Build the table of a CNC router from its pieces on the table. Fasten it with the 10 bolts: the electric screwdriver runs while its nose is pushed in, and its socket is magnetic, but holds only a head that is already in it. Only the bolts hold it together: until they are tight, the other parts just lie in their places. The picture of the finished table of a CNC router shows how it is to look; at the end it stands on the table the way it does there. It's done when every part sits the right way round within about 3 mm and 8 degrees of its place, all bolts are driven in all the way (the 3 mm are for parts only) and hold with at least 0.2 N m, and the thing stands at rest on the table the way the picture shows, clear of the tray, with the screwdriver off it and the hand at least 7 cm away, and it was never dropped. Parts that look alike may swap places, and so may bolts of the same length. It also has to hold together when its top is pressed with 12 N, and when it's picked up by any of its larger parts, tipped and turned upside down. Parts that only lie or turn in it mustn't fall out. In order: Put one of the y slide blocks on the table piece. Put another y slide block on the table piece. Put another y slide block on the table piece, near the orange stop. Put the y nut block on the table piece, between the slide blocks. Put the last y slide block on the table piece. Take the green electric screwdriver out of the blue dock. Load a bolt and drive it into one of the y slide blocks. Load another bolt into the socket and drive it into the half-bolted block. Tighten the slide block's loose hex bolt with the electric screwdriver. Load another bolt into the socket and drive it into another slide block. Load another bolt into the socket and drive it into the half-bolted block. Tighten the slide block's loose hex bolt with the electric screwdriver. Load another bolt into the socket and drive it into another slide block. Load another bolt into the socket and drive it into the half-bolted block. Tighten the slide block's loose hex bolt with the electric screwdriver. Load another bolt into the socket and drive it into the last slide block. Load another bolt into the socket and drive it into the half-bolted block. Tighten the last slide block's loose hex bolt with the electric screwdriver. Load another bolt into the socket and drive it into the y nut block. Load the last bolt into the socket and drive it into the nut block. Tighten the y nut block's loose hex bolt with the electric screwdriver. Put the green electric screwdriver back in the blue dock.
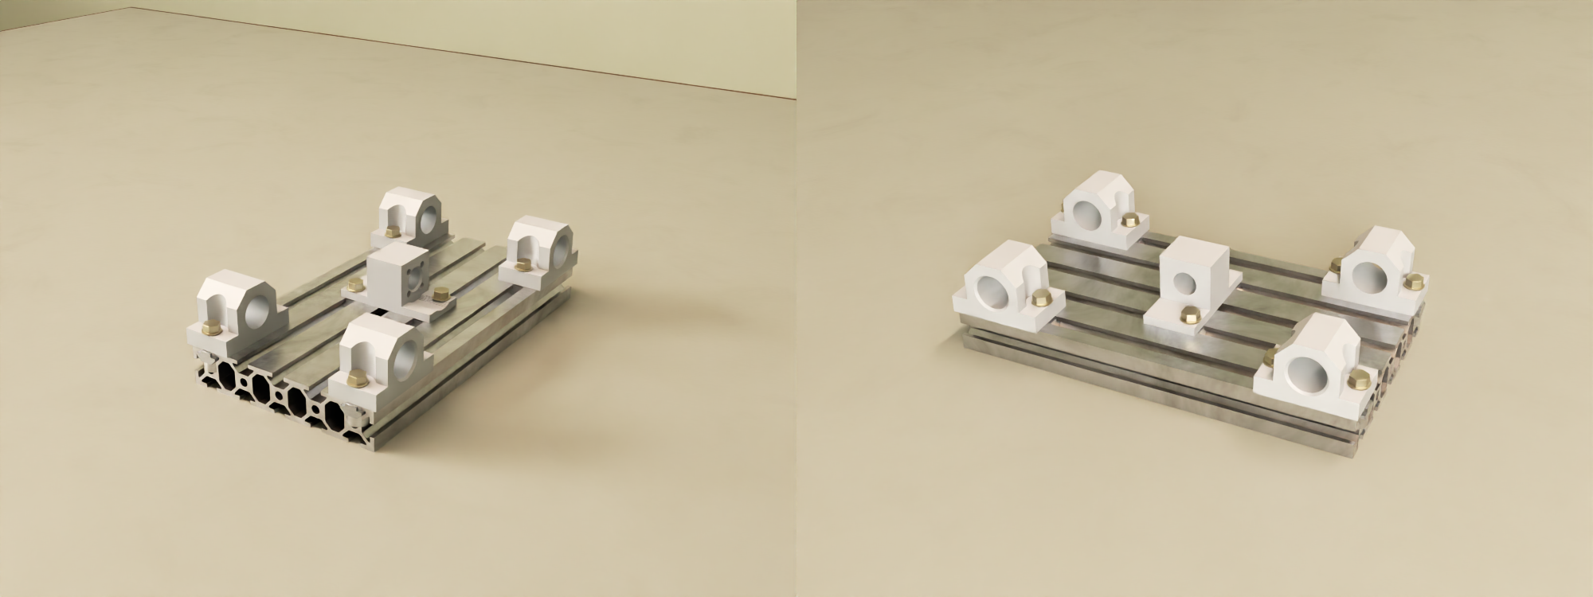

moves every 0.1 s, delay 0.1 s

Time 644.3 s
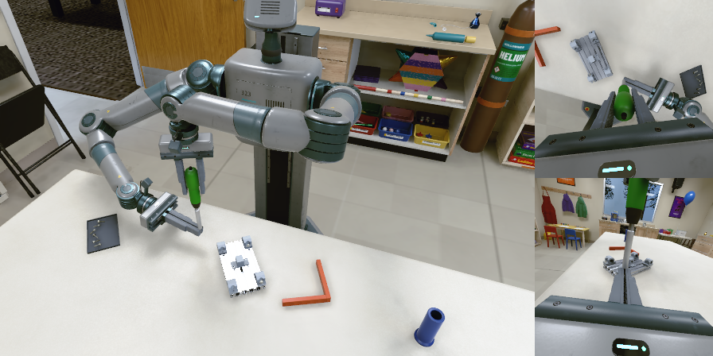C539 R453703444589517458457500410003e350670542 L452663445500600499400500491036e532598416

L502498500
hold
hold
hold
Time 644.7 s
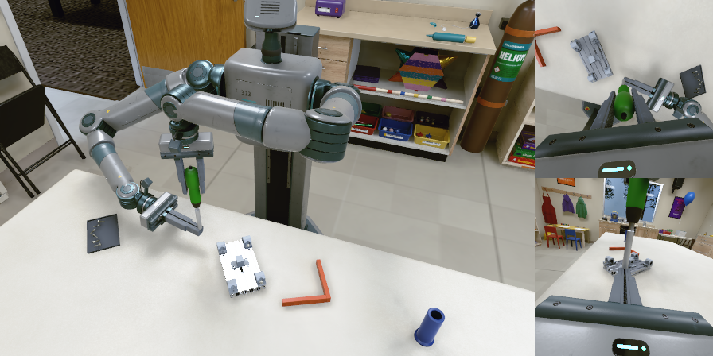C539 R453703444589516458457500410003e350670542 L452663445500600500400500491036e533598416

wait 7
L501498500
L501497500
L501496500
L501495501
L501495501
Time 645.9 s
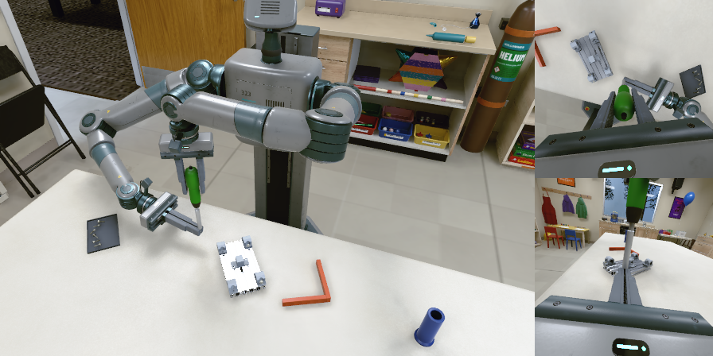C539 R453703444589516458457500410003e350670542 L452663444500600500400500491036e533598416

R501499501 L501498501
hold
hold
hold
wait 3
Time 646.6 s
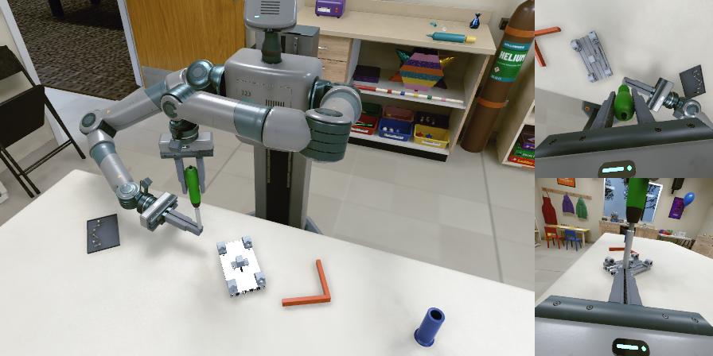C539 R453703444589516458457500410003e350670542 L452663445500600500400500491036e532598416

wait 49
R501499500500500500514
R501499500500500500513
hold
hold
hold
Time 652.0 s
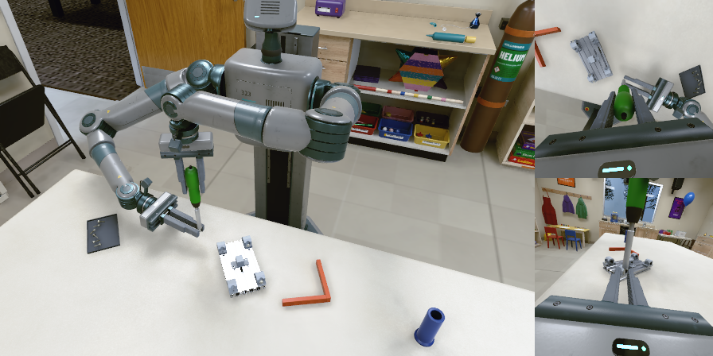C539 R453703444589516458457500410016e350670542 L452663445499600499400499491036e533598416

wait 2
L502493501
L502487501
L502478500
R502499501500500500494 L504473499
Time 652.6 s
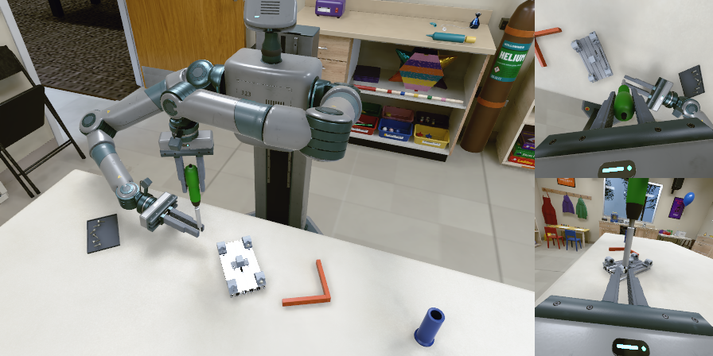C539 R453703444589516458457500410016e350670542 L452659444499600499400499491036e533597417

R505499499500499501500 L512477493
R508498496500498503500 L523486486
R516497489501496506500 L536496477
R525496483502494509500 L548503470
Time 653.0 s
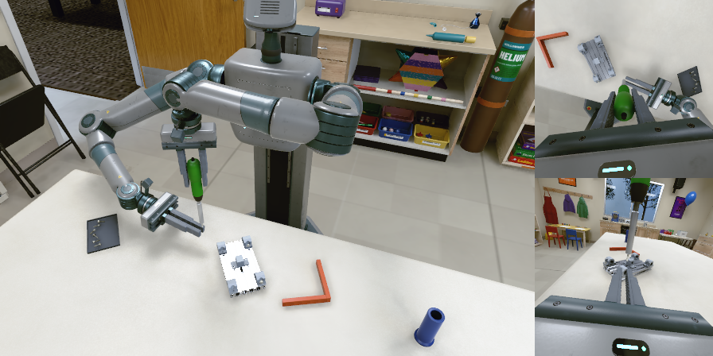C539 R455703443590518460459500409009e350669539 L457655441499600499400499491036e539595416

R535495477503490511500 L554508465e557513487
R542494472503488513500 L557511462
R545492470503486514500 L557511461
R546491470504485515500 L556510462
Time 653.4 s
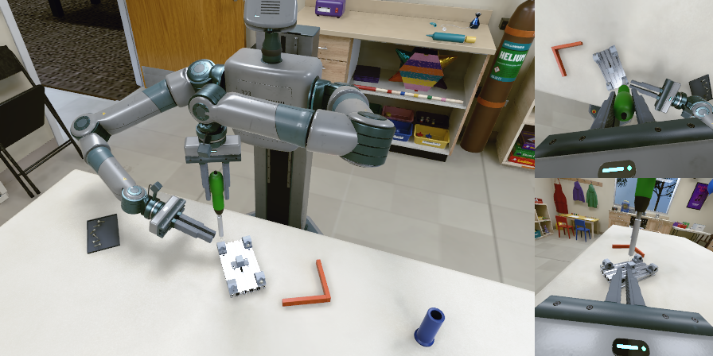C539 R467701434591530471470498404009e353660518 L474658429499600499400499491036e558600412

R545492471504485514500e532459419 L556510463e558515498
R542493473504486513500 L555511464
R535497478503488510500 L547515470
R527500483502490508500 L536520477
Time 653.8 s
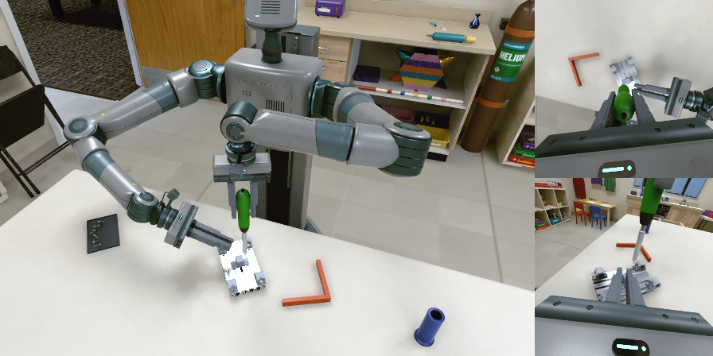C539 R480699425589543488486499401009e363649494 L491662417499600500400499491036e576605412

R517509489501493505500 L521522487
R510517494 L510520494
R504519498 L503513498
R502516500
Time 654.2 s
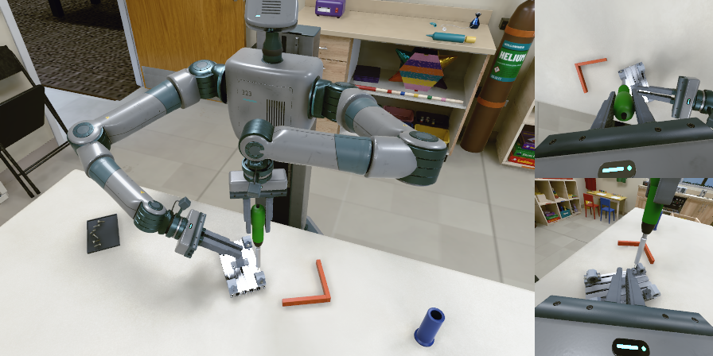C539 R485704422588547494493500400009e369650487 L497670413499600499400499491036e582610412

R501509501 L500501501
hold
hold
hold
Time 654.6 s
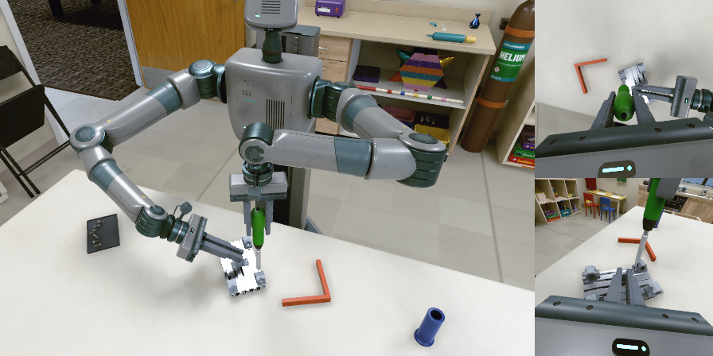C539 R485706422588547493493500400009e370651487 L497670413499600499400499491036e582610411

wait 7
R500502502
R500503502
hold
hold
R500503501
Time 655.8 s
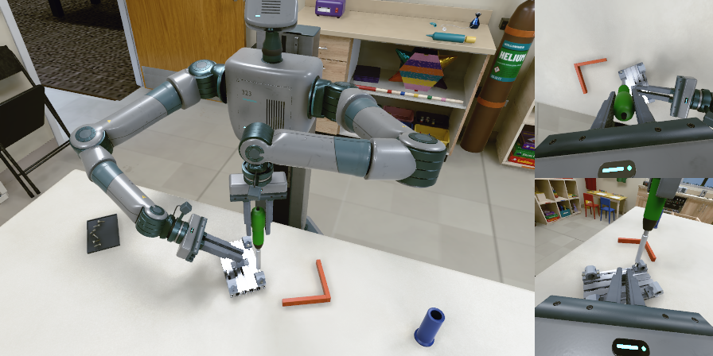C539 R485706422588547493493500400009e369652487 L497670413499600499400499491036e582610411

hold
hold
hold
hold
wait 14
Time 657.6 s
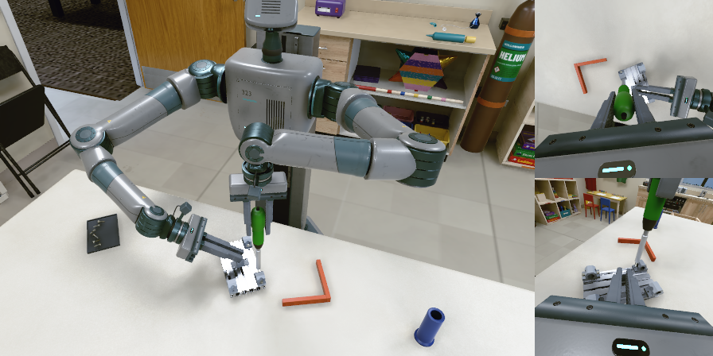C539 R485706422588547493493500400009e370652487 L497670413499600499400499491036e582610411

hold
hold
hold
hold
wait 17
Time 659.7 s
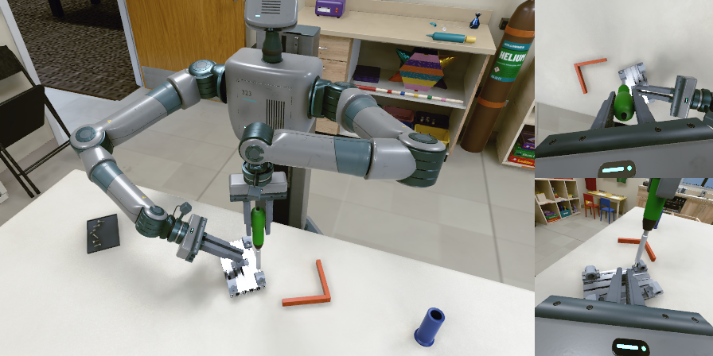C539 R485706422588547493493500400009e370652487 L497670413499600499400499491036e582610411

hold
hold
hold
hold
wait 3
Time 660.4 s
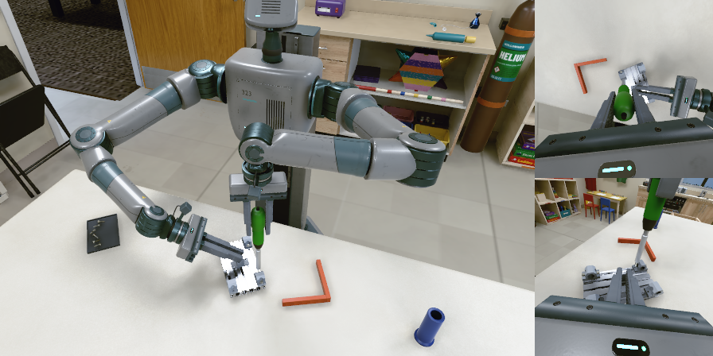C539 R485706422588547493493500400009e370652487 L497670413499600499400499491036e582610411

hold
hold
hold
hold
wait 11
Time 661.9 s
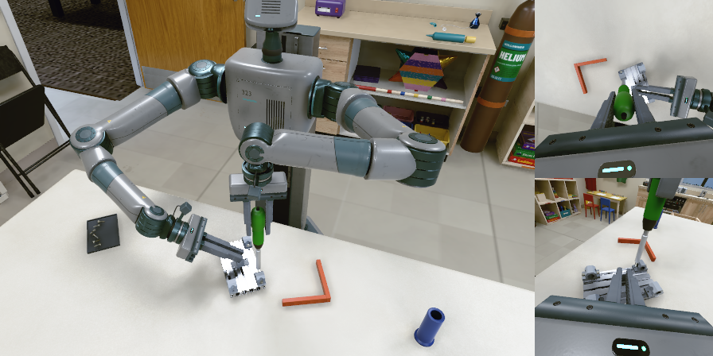C539 R485706422588547493493500400009e370652487 L497670413499600499400499491036e582610411

hold
hold
hold
hold
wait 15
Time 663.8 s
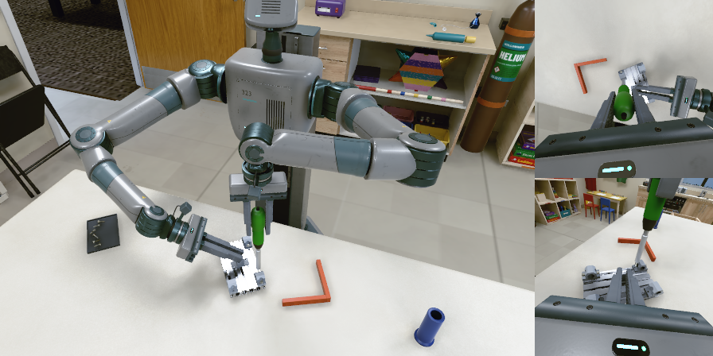C539 R485706422588547493493500400009e370652487 L497670413499600499400499491036e582610411

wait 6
L500499501
L500500501
L500502501
L500503501
L500504501
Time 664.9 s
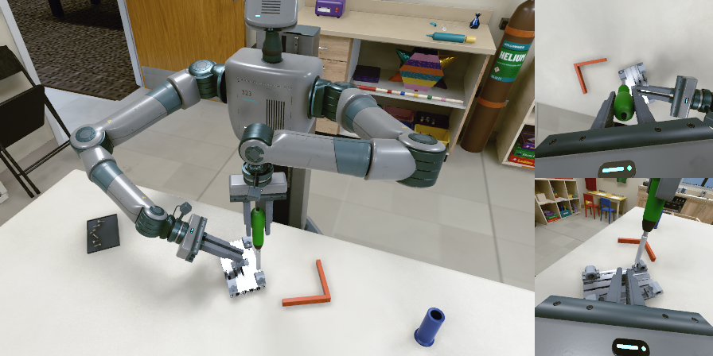C539 R485706422588547493493500400009e370652487 L496671413499600499400499491036e582611411

L500505501
L500505501
L500505501
L500503501
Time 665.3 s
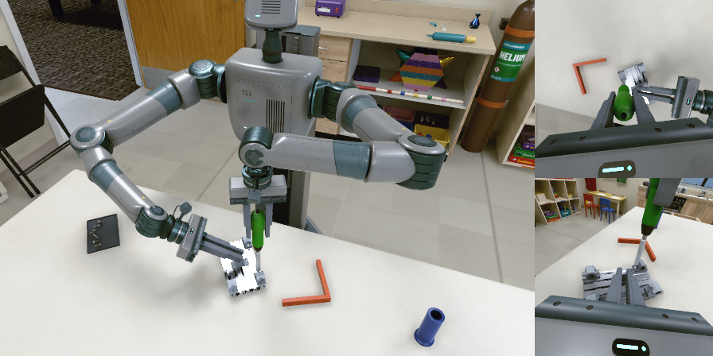C539 R485706422588547493493500400009e370652487 L496673413499600499400499491036e582612411

hold
hold
hold
hold
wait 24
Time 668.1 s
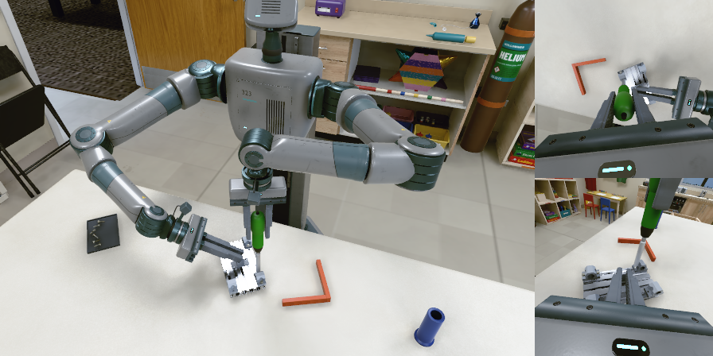C539 R485706422588547493493500400009e370652487 L496674413499600499400499491036e582612411

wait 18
L500499501
hold
L500501501
L500502501
L500503500
L500503500
L500504500
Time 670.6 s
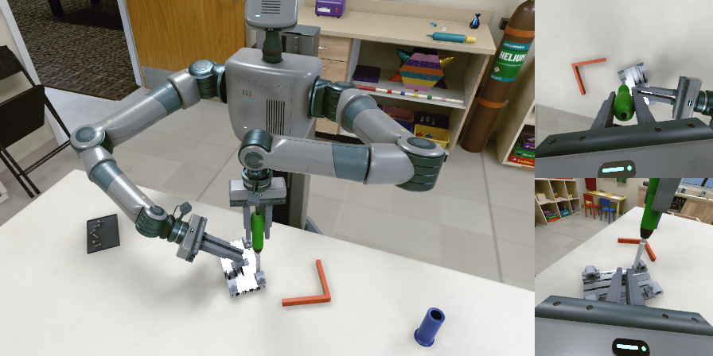C539 R485706422588547493493500400009e370652487 L496674413499600499400499491036e581613411

R500504501
L500504500
hold
hold
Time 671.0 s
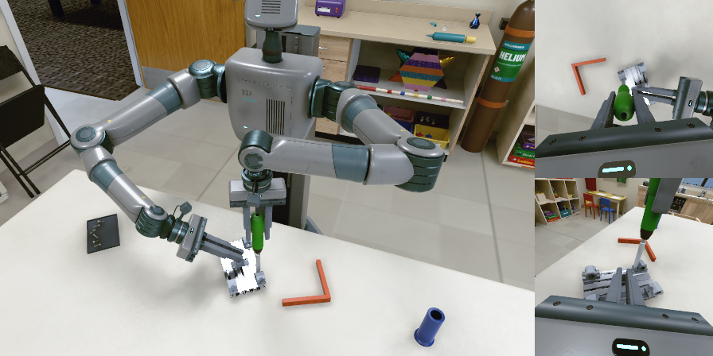C539 R485706422588546493493500400009e370652487 L496675413500600500400500491036e581613411

L501503501
hold
L501504500
R500503501
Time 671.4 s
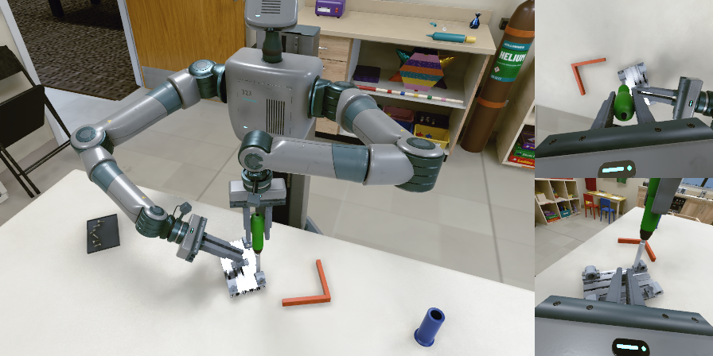C539 R485706422588546493493500400009e370652487 L496675413499600499400499491036e582613411

hold
hold
hold
hold
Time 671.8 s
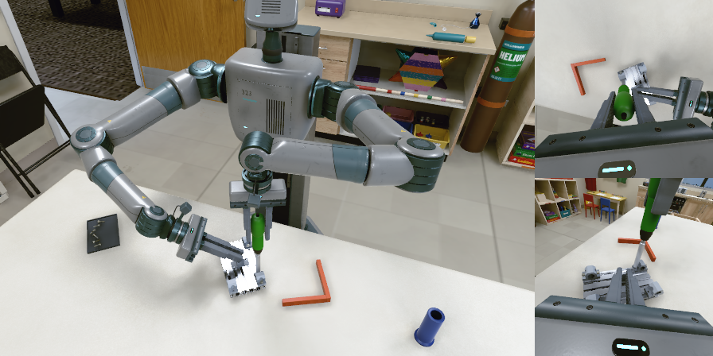C539 R485706422588546493493500400009e370652487 L496675413499600500400499491036e582613411

hold
hold
hold
hold
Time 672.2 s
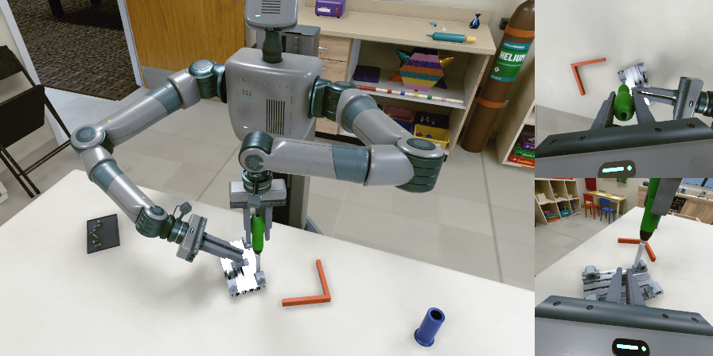C539 R485706422588546493493500400009e370652487 L496675413499600500400499491036e582613411

hold
hold
hold
hold
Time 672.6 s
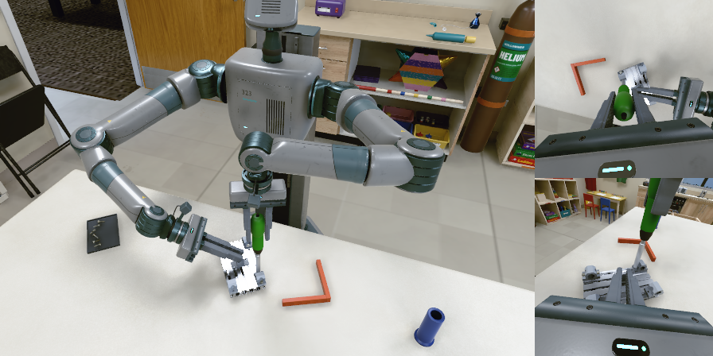C539 R485706422588546493493500400009e370652487 L496676413499600500400499491036e582613411

hold
L501503500
hold
hold
